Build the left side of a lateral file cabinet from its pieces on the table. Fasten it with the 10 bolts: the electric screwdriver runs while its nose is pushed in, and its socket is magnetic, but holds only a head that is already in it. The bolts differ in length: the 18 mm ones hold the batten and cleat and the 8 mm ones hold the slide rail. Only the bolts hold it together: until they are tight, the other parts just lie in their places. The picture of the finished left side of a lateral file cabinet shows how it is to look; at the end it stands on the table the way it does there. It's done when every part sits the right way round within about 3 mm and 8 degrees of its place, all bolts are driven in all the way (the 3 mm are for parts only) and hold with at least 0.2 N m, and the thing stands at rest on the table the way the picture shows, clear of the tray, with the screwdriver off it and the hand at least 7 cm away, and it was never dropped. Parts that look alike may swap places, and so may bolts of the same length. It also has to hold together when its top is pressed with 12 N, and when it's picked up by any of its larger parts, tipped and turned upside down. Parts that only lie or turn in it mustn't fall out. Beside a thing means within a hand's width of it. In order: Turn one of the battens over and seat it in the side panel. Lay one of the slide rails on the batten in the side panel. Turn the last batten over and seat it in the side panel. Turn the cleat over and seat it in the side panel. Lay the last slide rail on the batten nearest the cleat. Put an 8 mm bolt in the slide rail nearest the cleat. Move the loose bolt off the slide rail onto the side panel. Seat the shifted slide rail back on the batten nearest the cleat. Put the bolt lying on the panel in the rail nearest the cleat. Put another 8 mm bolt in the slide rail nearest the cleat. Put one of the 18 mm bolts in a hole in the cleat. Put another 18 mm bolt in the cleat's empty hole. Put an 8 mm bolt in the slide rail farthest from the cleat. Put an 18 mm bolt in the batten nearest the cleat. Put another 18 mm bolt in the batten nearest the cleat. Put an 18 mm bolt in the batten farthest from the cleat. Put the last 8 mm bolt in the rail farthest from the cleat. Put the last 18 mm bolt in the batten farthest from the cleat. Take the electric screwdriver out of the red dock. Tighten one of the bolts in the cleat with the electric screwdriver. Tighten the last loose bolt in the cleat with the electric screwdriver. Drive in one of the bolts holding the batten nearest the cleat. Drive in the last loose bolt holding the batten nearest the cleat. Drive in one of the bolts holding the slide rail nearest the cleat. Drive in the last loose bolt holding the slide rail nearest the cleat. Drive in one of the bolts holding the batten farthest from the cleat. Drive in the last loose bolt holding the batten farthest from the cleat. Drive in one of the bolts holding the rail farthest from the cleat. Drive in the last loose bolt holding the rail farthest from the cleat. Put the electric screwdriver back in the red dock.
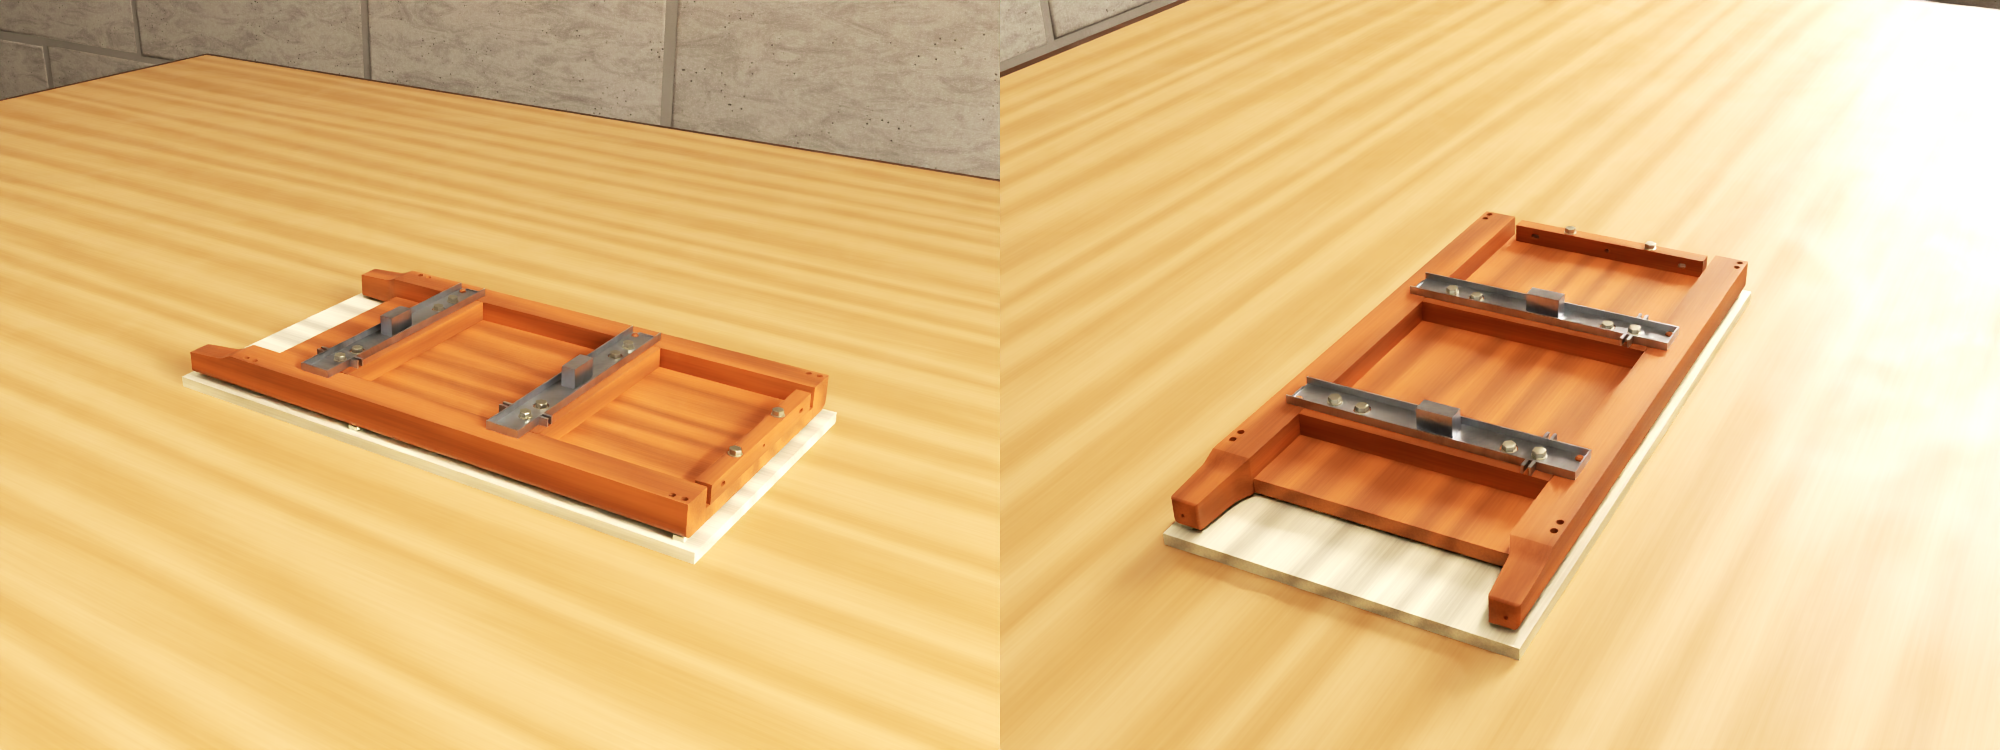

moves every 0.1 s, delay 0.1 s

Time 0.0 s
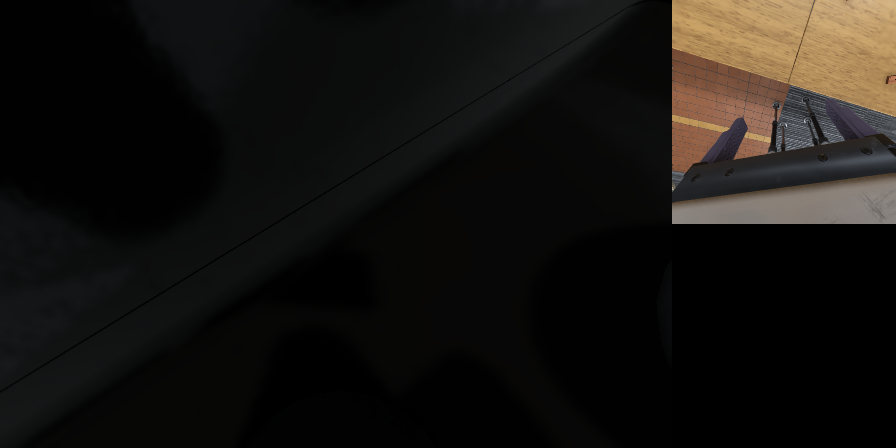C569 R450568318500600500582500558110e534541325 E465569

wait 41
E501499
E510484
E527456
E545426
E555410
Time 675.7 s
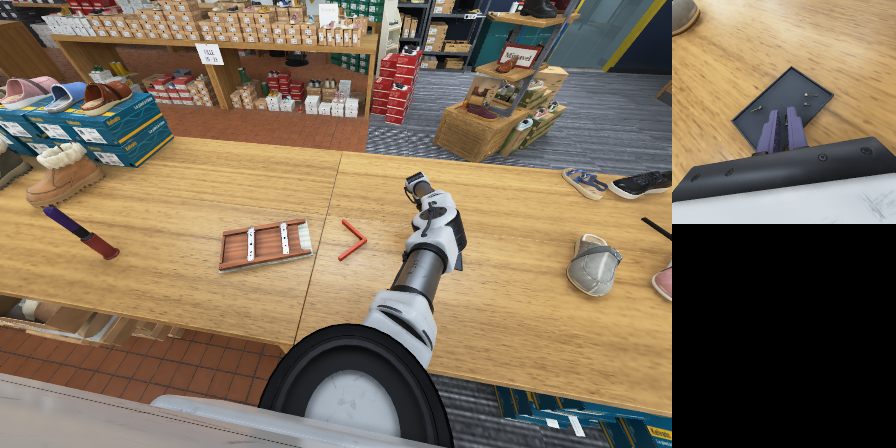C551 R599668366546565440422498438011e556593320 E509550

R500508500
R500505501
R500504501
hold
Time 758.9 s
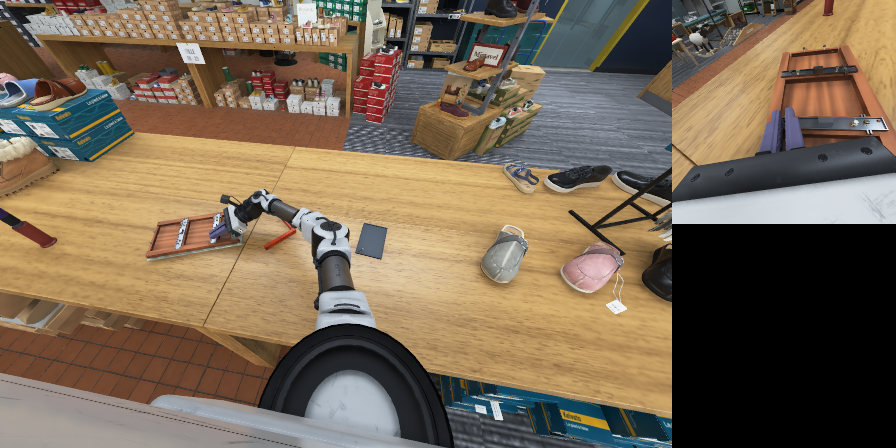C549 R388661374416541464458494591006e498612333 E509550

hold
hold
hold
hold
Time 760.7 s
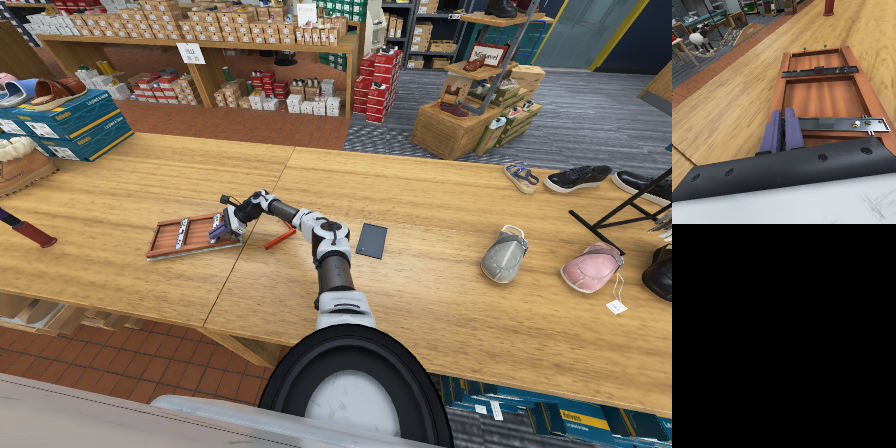C549 R388661374416541464458494591006e498612333 E509550

hold
hold
hold
hold
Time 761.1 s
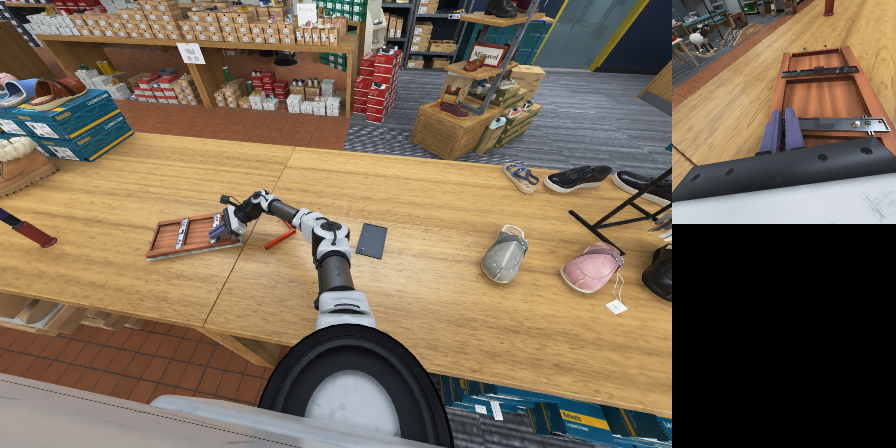C549 R388661374416541464458494591006e498612333 E509550

R500501500
R500500500
R500499501
hold
R500499501
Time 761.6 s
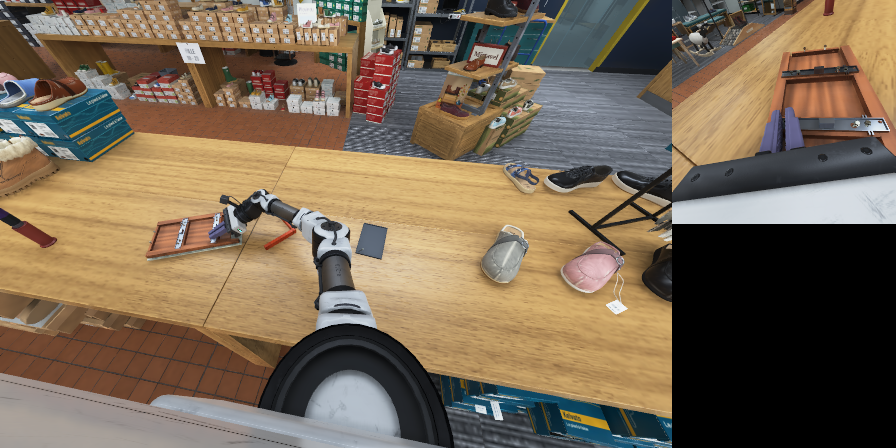C549 R388660374416541464458494591006e499611333 E509550

hold
R499500501
R499501501
R499502500
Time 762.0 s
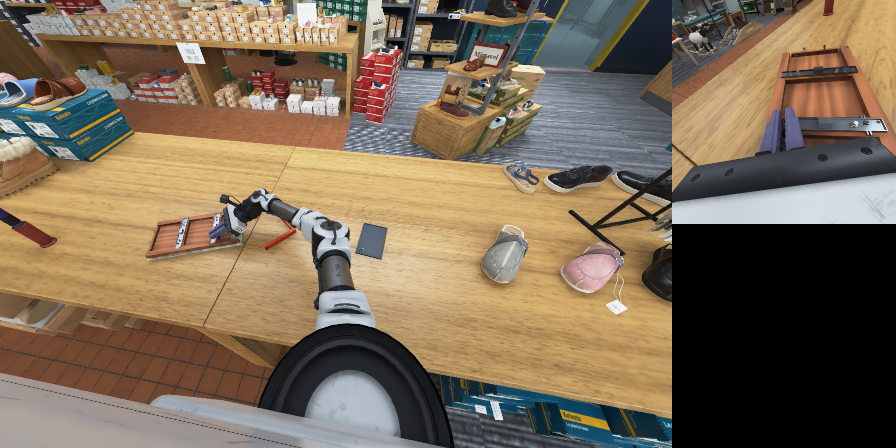C549 R388660374416541464458494591006e498611333 E509550

R500502500
hold
hold
hold
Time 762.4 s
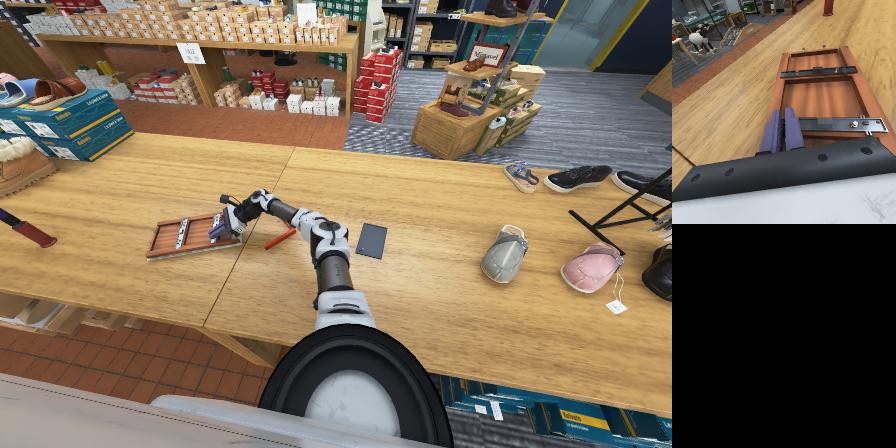C549 R388661374416541464458494591006e498611333 E509550

hold
hold
hold
hold
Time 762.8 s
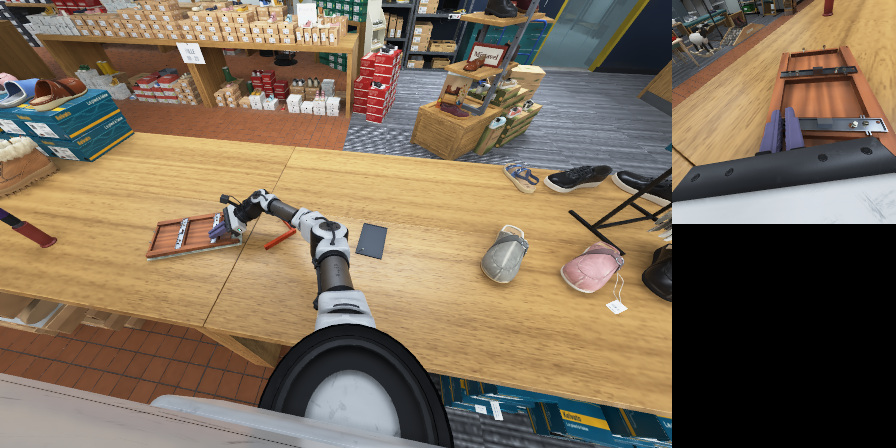C549 R388661374416541464458494591006e498611333 E509550

hold
hold
R501501500
R501499500
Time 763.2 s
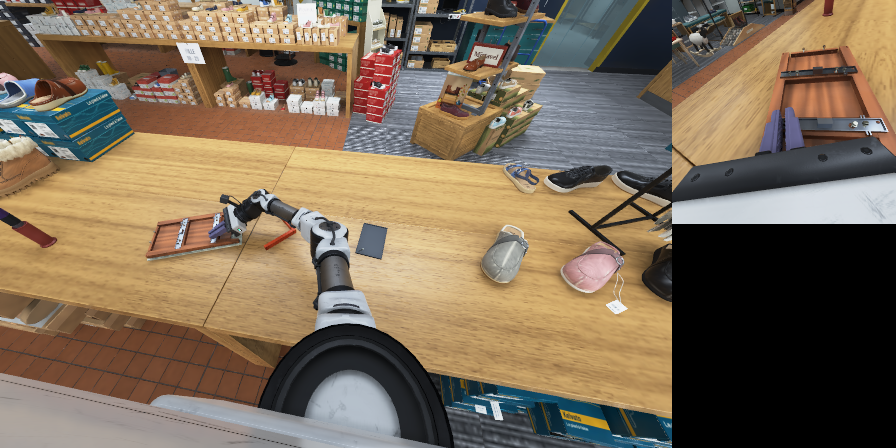C549 R388661374416541464458494591006e498611333 E509550

R502499498
R503499497
hold
hold
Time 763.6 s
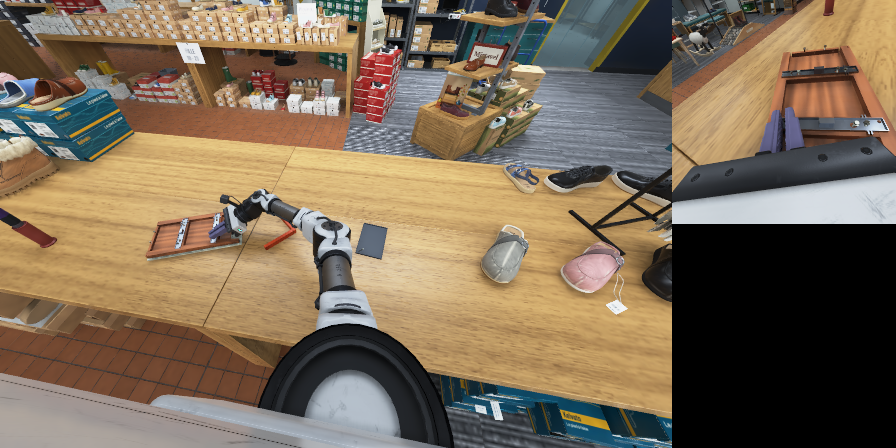C549 R388660373416541464458494591006e500611333 E509550

R500501500
R500502500
R500502500
R500502500
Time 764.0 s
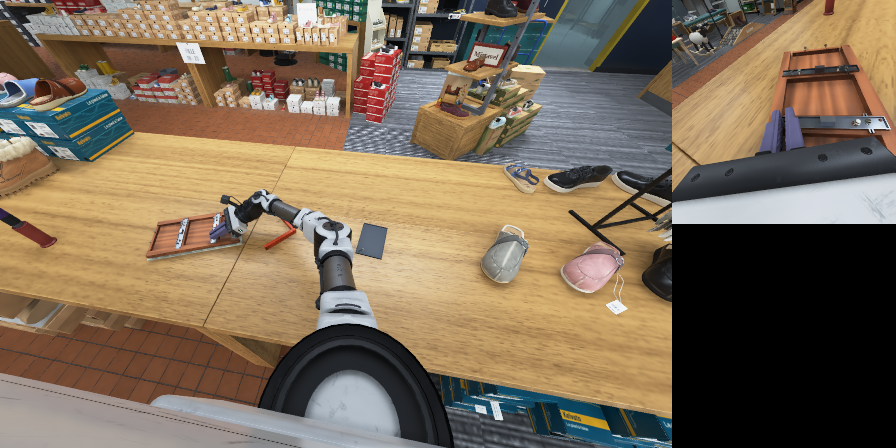C549 R389661373416541464458494591006e500612333 E509550

hold
hold
hold
hold
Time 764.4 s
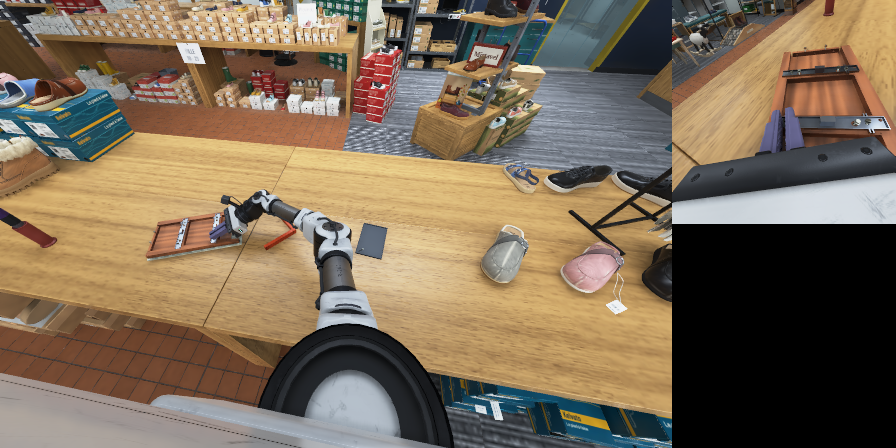C549 R389661373416541464458494591006e500612333 E509550

hold
hold
hold
hold
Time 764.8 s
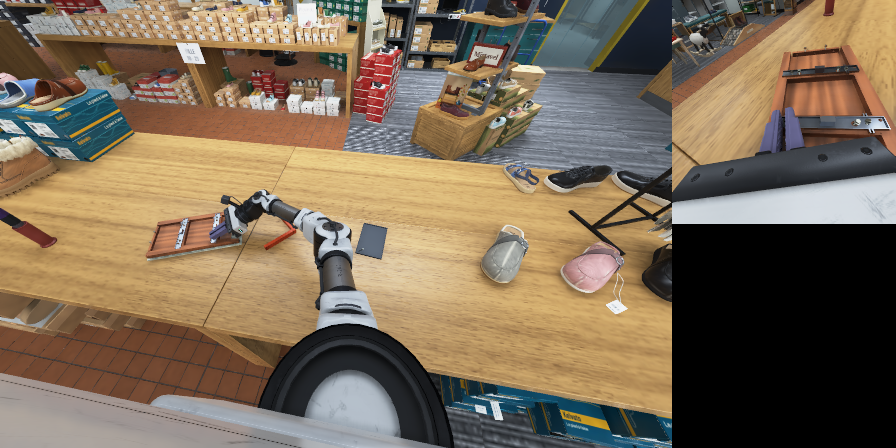C549 R389661373416541464458494591006e500612333 E509550

R500501500
R500500500
R499499500
R499499501
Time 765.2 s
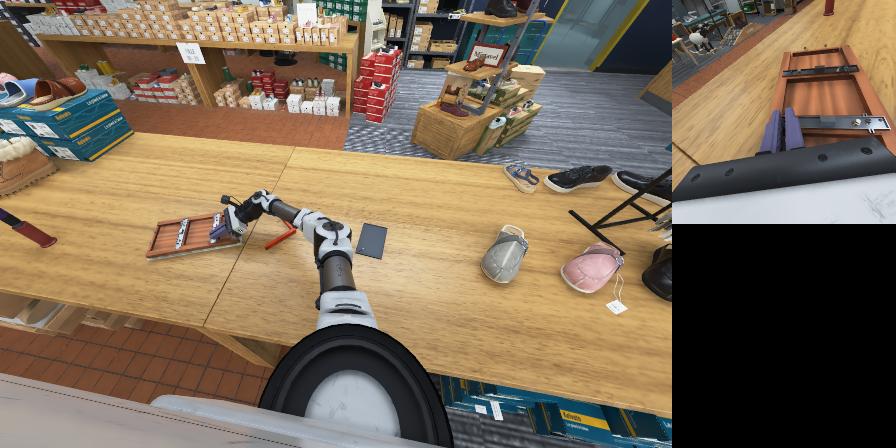C549 R389661373416541464458494591006e500612333 E509550

hold
R500500501
hold
R499502501
hold
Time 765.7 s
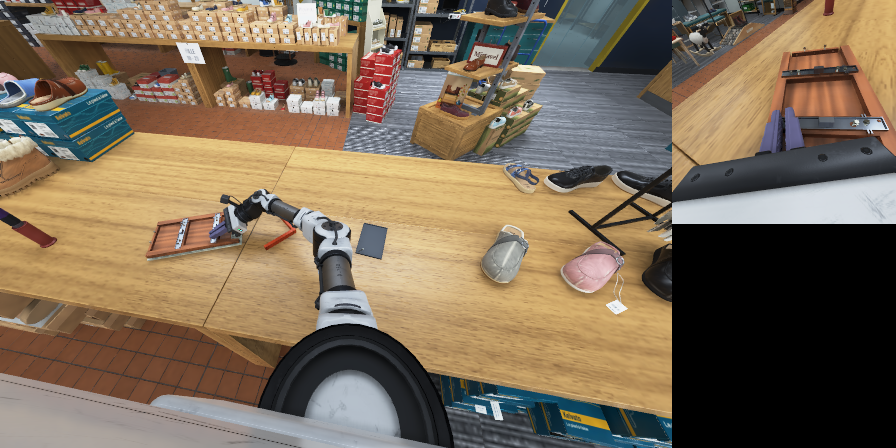C549 R388660374416541464458494591006e499611333 E509550

R499502500
R500502500
hold
hold
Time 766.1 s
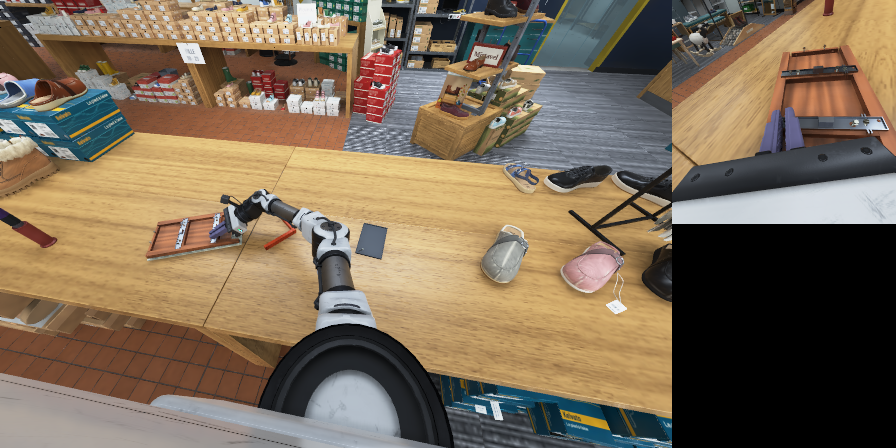C549 R388661374416541464458494591006e498612333 E509550

hold
hold
hold
hold
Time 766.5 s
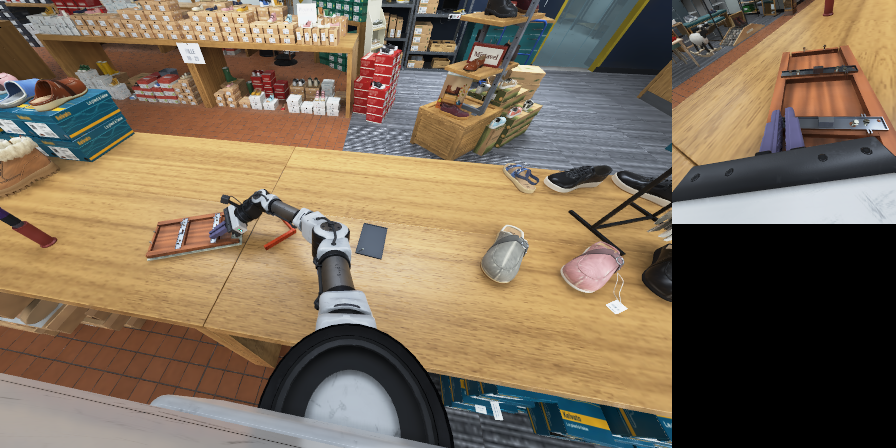C549 R388661374416541464458494591006e498612333 E509550

hold
hold
hold
hold
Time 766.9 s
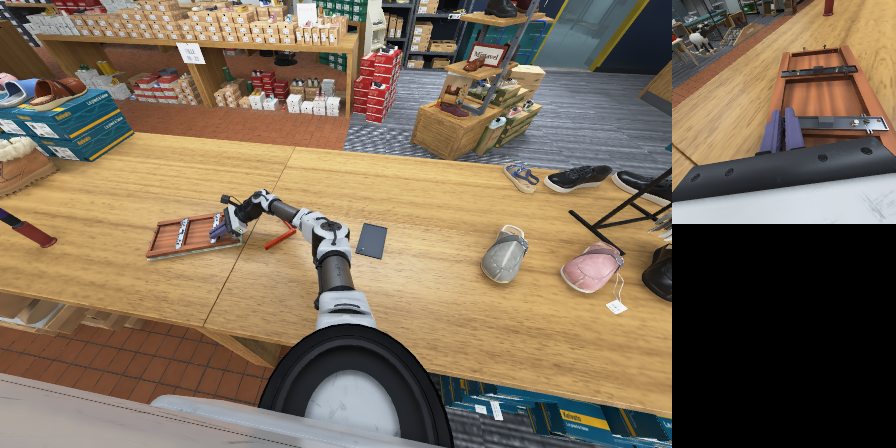C549 R388661374416541464458494591006e499612333 E509550

hold
hold
hold
hold
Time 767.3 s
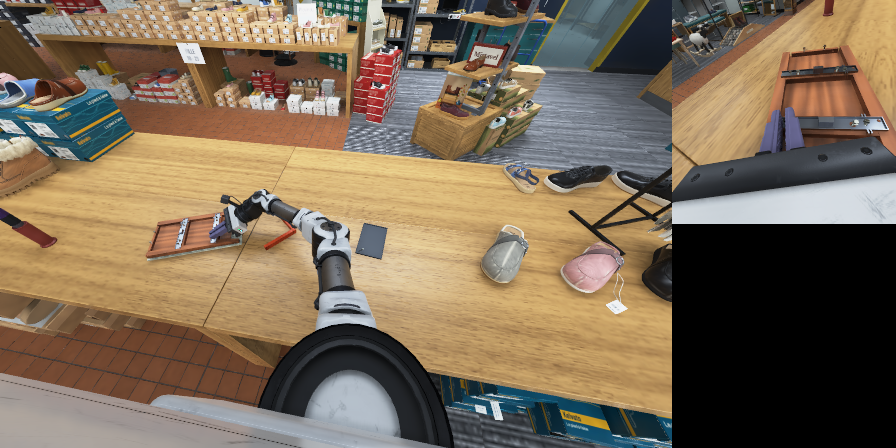C549 R388661374416541464458494591006e498612333 E509550

hold
hold
hold
hold
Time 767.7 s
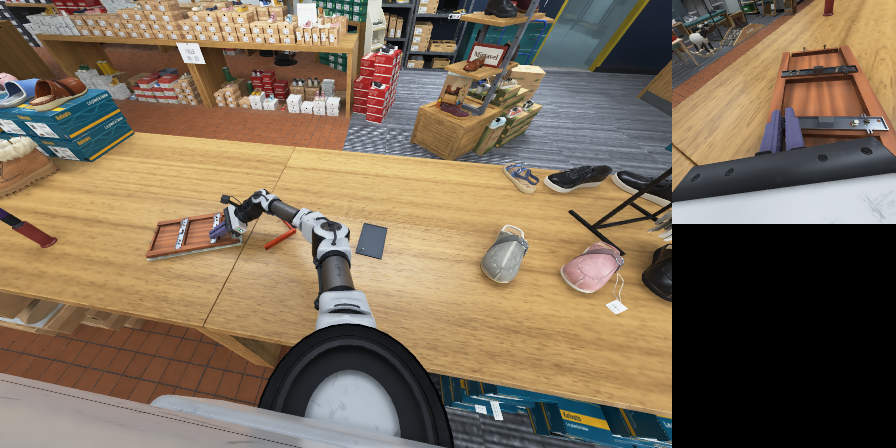C549 R388661374416541464458494591006e498612333 E509550

hold
hold
hold
hold
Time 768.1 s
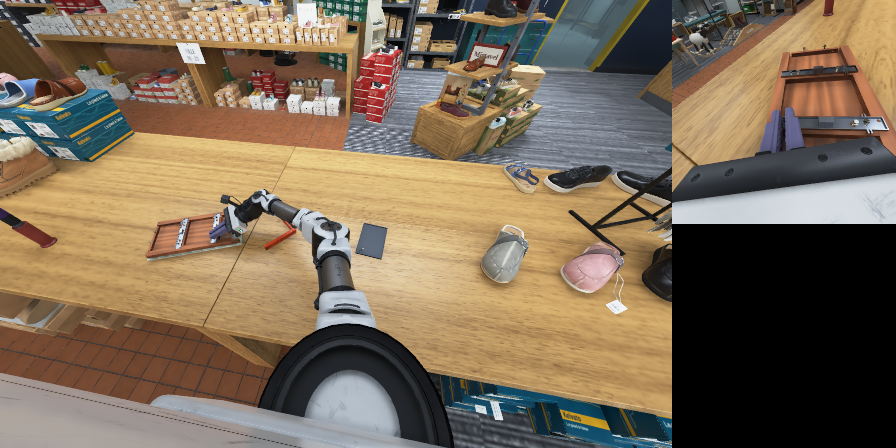C549 R388661374416541464458494591006e499612333 E509550

hold
hold
hold
hold
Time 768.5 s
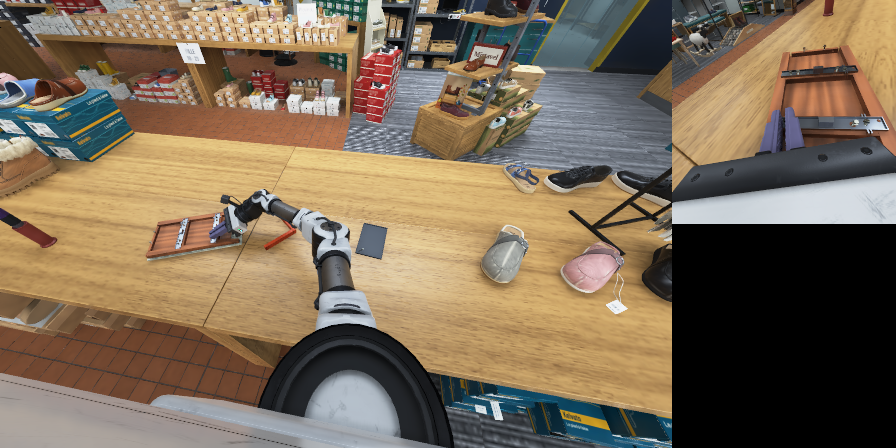C549 R388661374416541464458494591006e499612333 E509550

hold
hold
hold
hold
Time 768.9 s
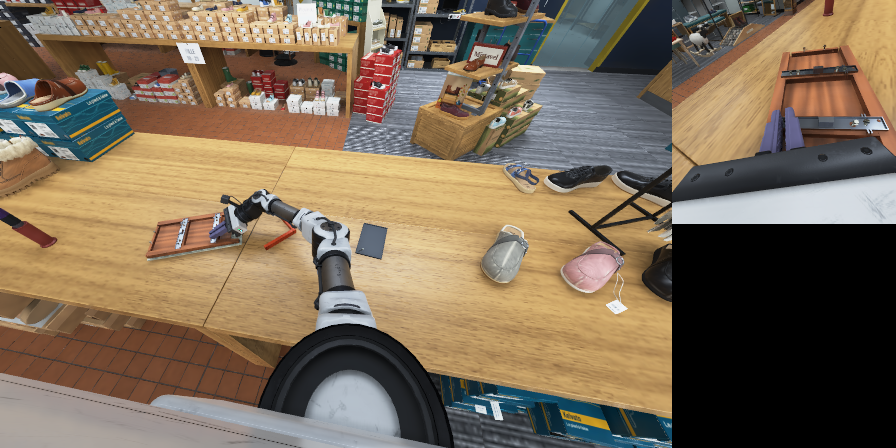C549 R388661374416541464458494591006e499612333 E509550

hold
hold
hold
hold
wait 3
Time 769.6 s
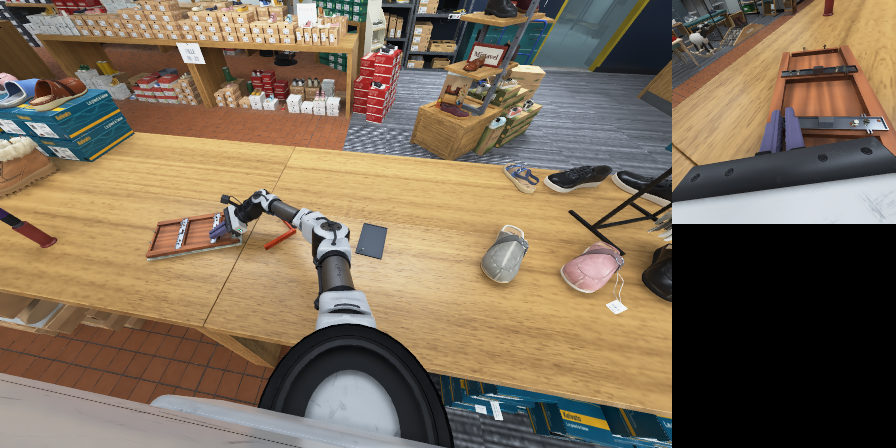C549 R388661374416541464458494591006e499612333 E509550

hold
hold
hold
hold
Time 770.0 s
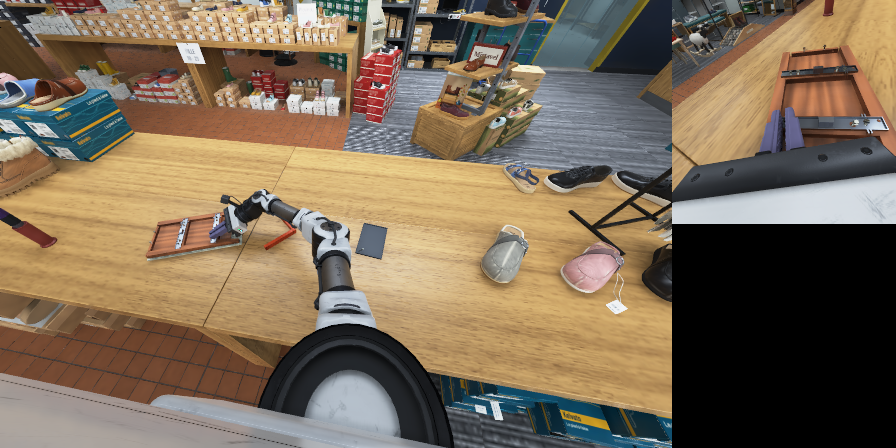C549 R388661374416541464458494591006e499612333 E509550

hold
hold
hold
hold
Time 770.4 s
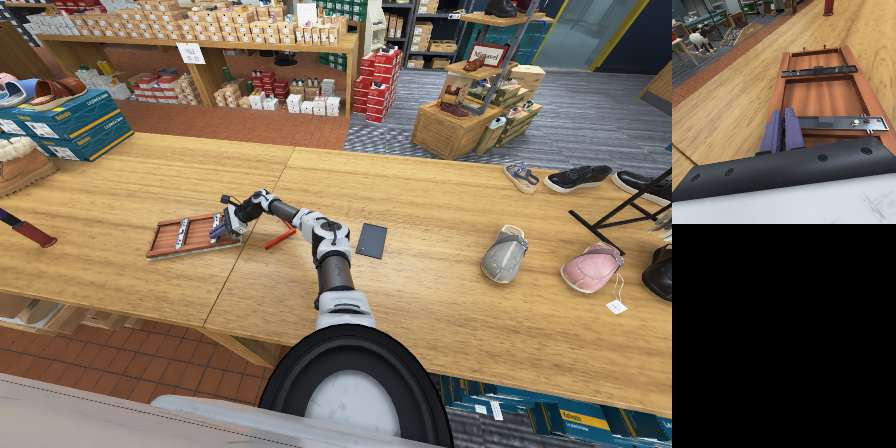C549 R388661374416541464458494591006e499612333 E509550

hold
hold
hold
hold
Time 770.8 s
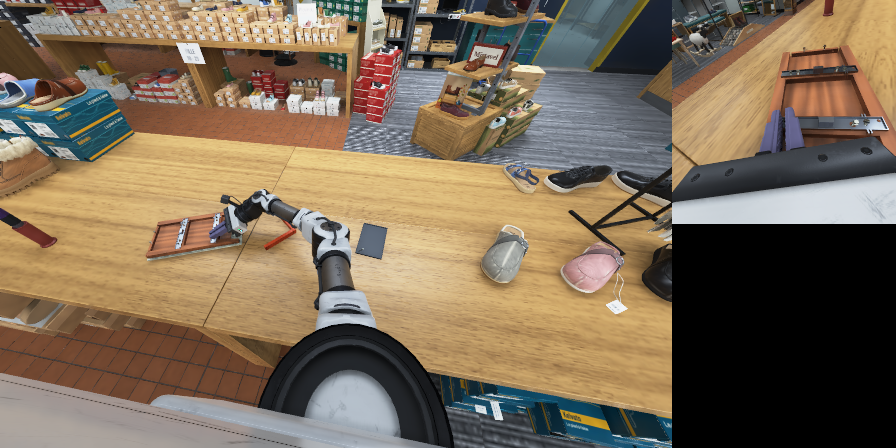C549 R388661374416541464458494591006e499612333 E509550

hold
hold
hold
hold
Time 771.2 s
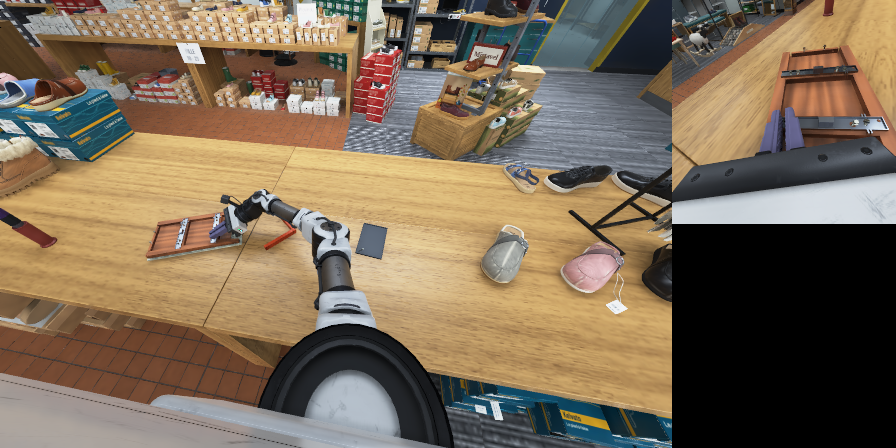C549 R388661374416541464458494591006e499612333 E509550

hold
hold
hold
hold
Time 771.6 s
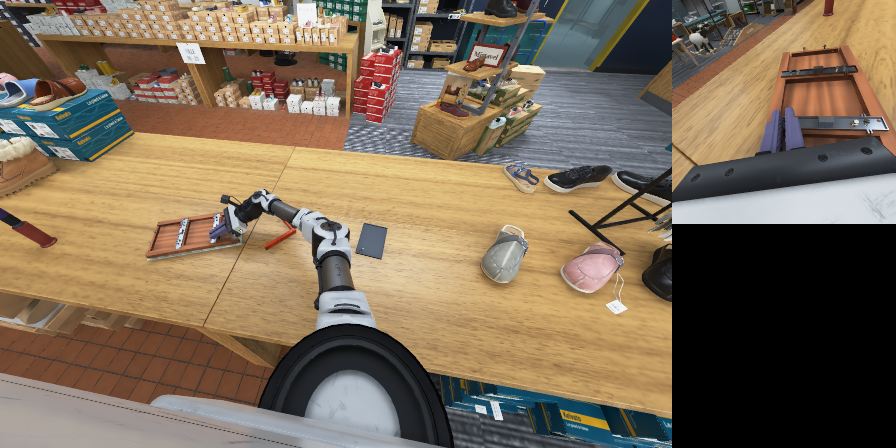C549 R388661374416541464458494591006e499612333 E509550

hold
hold
hold
hold
hold
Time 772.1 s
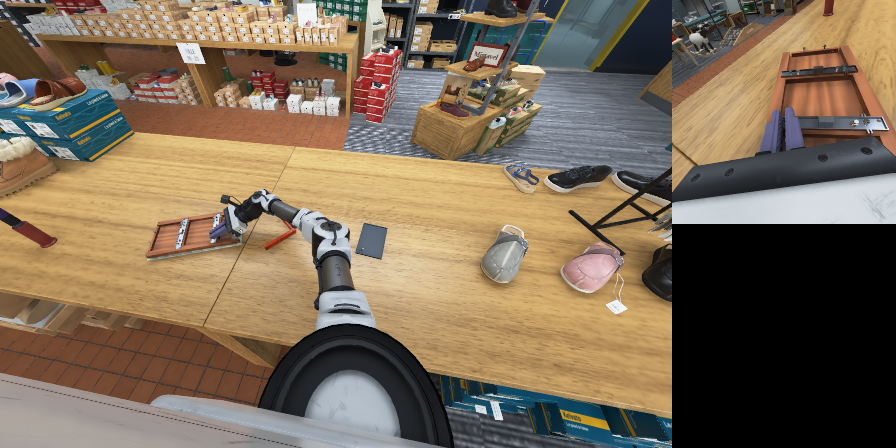C549 R388661374416541464458494591006e499612333 E509550

hold
hold
hold
hold
hold
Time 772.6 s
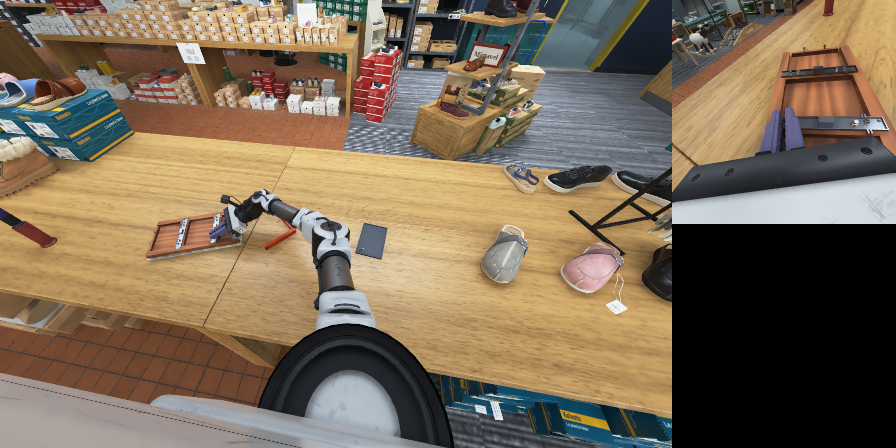C549 R388661374416541464458494591006e499612333 E509550

hold
hold
hold
hold
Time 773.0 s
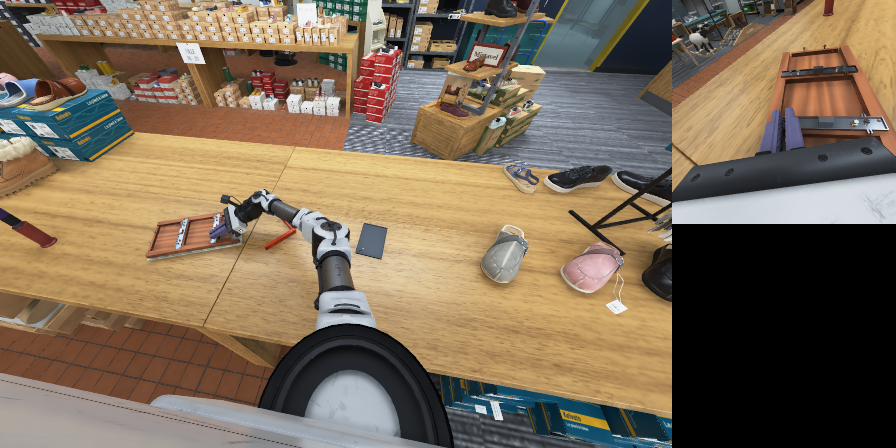C549 R388661374416541464458494591006e499612333 E509550

hold
hold
hold
hold
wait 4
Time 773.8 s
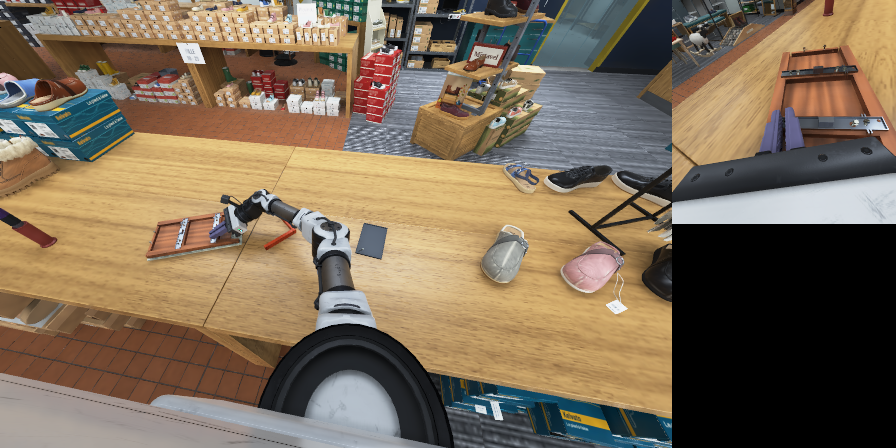C549 R388661374416541464458494591006e499612333 E509550

hold
hold
hold
hold
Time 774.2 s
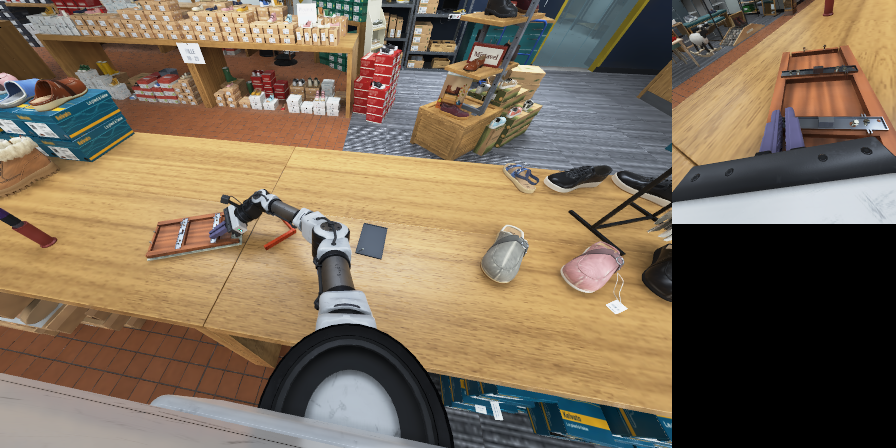C549 R388661374416541464458494591006e499612333 E509550

hold
hold
hold
hold
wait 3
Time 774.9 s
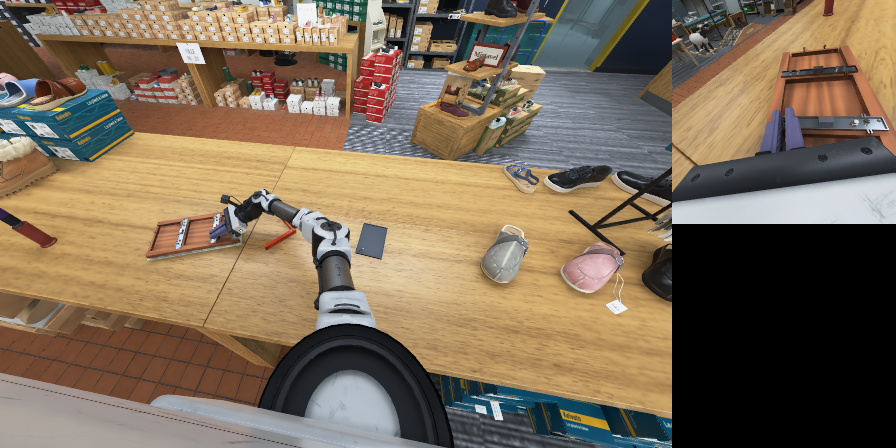C549 R388661374416541464458494591006e499612333 E509550

hold
hold
hold
hold
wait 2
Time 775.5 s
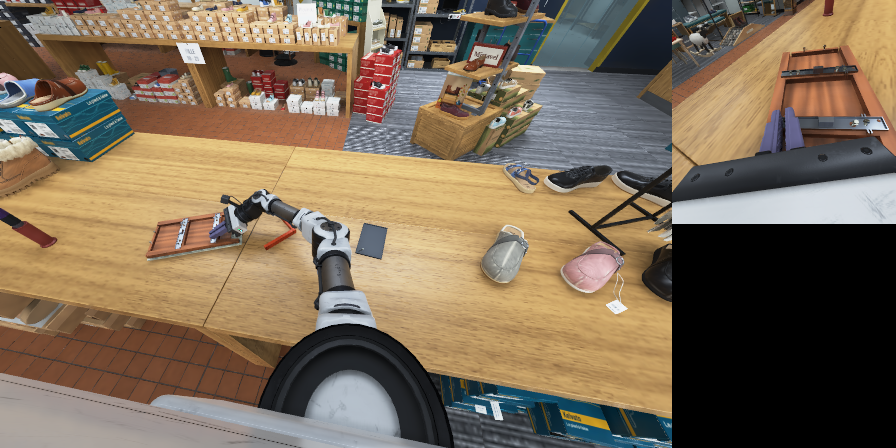C549 R388661374416541464458494591006e499612333 E509550

hold
hold
hold
hold
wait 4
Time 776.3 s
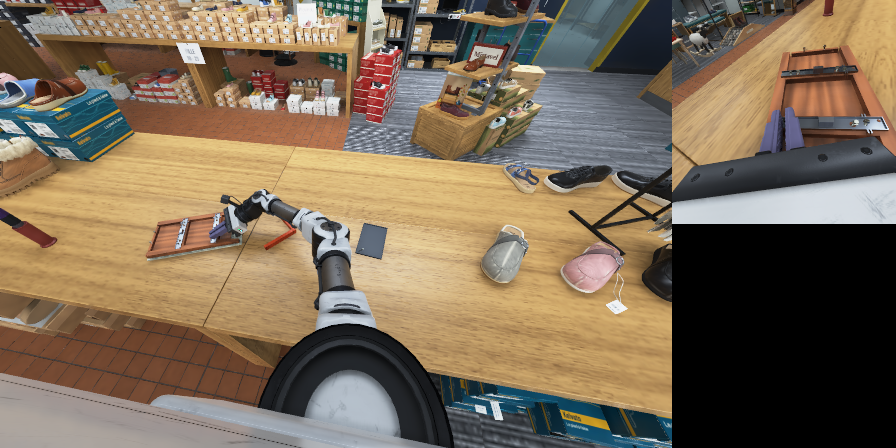C549 R388661374416541464458494591006e499612333 E509550

hold
hold
hold
hold
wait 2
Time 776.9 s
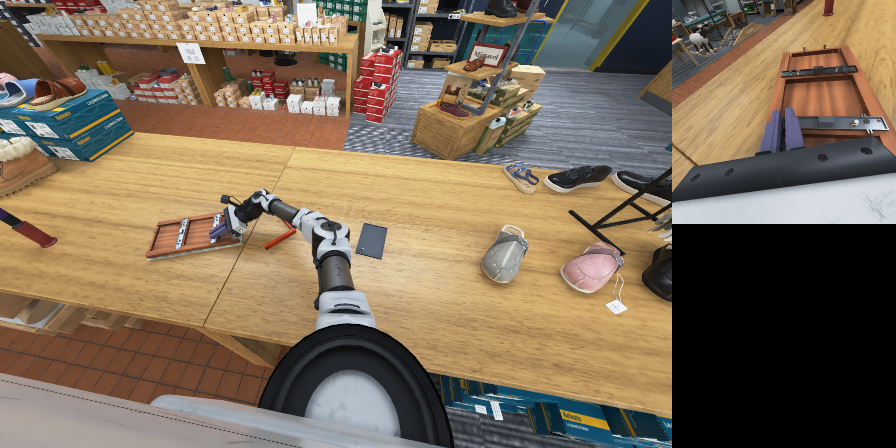C549 R388661374416541464458494591006e499612333 E509550

hold
hold
hold
hold
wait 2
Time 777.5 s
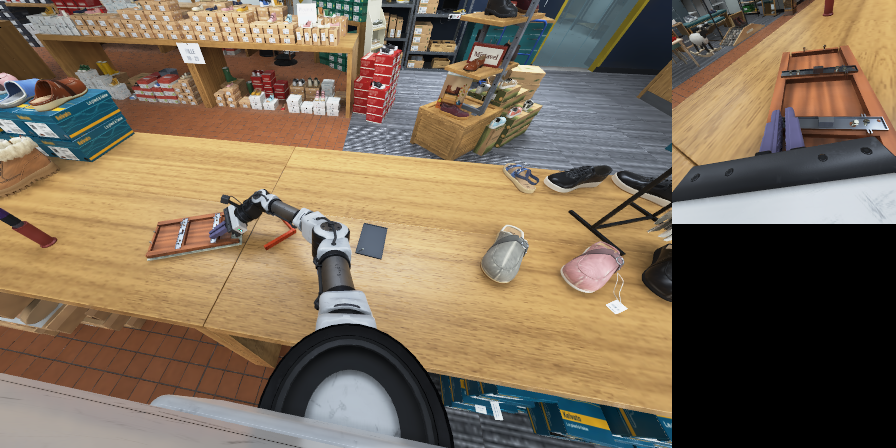C549 R388661374416541464458494591006e499612333 E509550

hold
hold
hold
hold
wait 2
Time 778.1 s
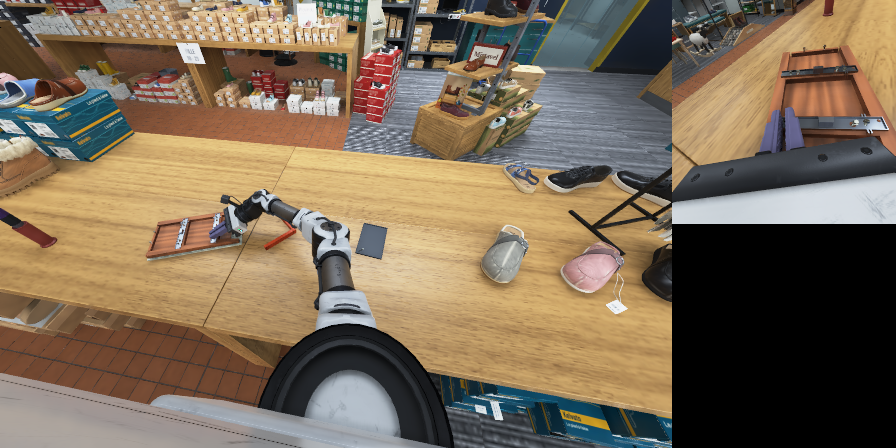C549 R388661374416541464458494591006e499612333 E509550

hold
hold
hold
hold
